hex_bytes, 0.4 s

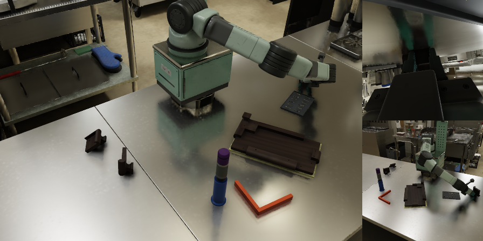R 576 862 1299, 2 63 78, -100 0 3, 28. Camera 882, 0 65 76, 100 0 0

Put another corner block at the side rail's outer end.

75680C7257A783D7A4FFF
